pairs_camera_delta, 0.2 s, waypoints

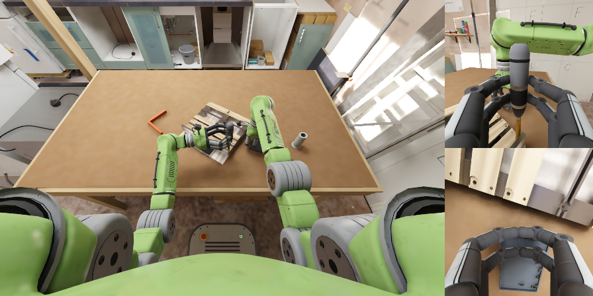R 150 -34 822, -3 53 85, 24 -82 52, 0, tips 18 -6 130, 18 5 130, -18 7 130, -18 -7 130. L 26 -56 659, 98 -15 9, 17 84 -51, 23, tips 19 20 145, 18 -19 145, -18 -19 145, -18 20 146. Base. Head 0 58. Camera 1459, 0 -53 -85

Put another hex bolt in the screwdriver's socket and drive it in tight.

R: position x=+0 y=+0 z=+0 thumb thumb_x=+0 thumb_y=+6 thumb_z=-4 index index_x=+0 index_y=-11 index_z=-8 middle middle_x=+0 middle_y=-11 middle_z=-7 ring ring_x=+0 ring_y=+11 ring_z=-7 | L: position x=-1 y=+4 z=+5 rotation rx=-0.1 ry=-0.4 rz=+0.4 grip=-14 thumb thumb_x=-1 thumb_y=-30 thumb_z=-16 index index_x=+0 index_y=+43 index_z=-27 middle middle_x=+0 middle_y=+43 middle_z=-28 ring ring_x=+1 ring_y=-43 ring_z=-25 | base forward=-1 left=+0 turn_left=+0.1 | head pan=+0.4 tilt=+0.1
